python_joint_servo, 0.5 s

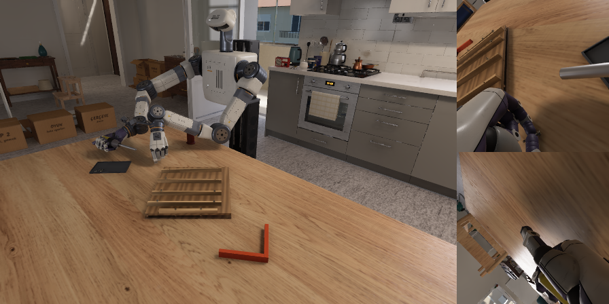R joints 67 22 -94 74 -15 -55 -89, 772 -100 101, 91 12 40, 41 -16 -90, 0, tips 68 94 80, 21 43 84, 5 41 81, -11 39 78, -29 45 75. L joints 33 -6 -27 83 -29 -110 74, 595 113 -1, 0 0 -100, -51 -86 0, 0, tips 18 -41 105, 19 -54 107, 6 -45 65, -10 -42 58, -21 -41 52. Torso joints 607. Base. Camera 1120 1095 564, -64 -64 -43, -71 70 1
right.servo_j([1.162, 0.379, -1.641, 1.295, -0.260, -0.955, -1.552])
right.gripper.move(0.000)
right.move_thumb(0.068, 0.094, 0.080)
right.move_index(0.021, 0.043, 0.084)
right.move_middle(0.005, 0.041, 0.081)
right.move_ring(-0.011, 0.039, 0.078)
right.move_little(-0.029, 0.045, 0.075)
left.servo_j([0.582, -0.105, -0.472, 1.455, -0.501, -1.918, 1.292])
left.gripper.move(0.000)
left.move_thumb(0.018, -0.041, 0.105)
left.move_index(0.019, -0.054, 0.107)
left.move_middle(0.006, -0.045, 0.065)
left.move_ring(-0.010, -0.042, 0.058)
left.move_little(-0.021, -0.041, 0.052)
torso.move(0.607)
base.move(0.000, 0.000, 0.000)

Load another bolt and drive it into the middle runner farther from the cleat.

right.servo_j([1.164, 0.381, -1.639, 1.300, -0.250, -0.954, -1.556])
right.move_thumb(0.065, 0.095, 0.081)
right.move_index(0.021, 0.042, 0.080)
right.move_middle(0.005, 0.041, 0.075)
right.move_ring(-0.011, 0.040, 0.073)
right.move_little(-0.029, 0.045, 0.074)
left.servo_j([0.691, -0.003, -0.397, 1.468, -0.091, -1.877, 1.061])
left.move_thumb(0.019, -0.045, 0.103)
left.move_index(0.020, -0.049, 0.105)
left.move_middle(0.006, -0.045, 0.064)
left.move_ring(-0.010, -0.043, 0.057)
left.move_little(-0.022, -0.041, 0.052)
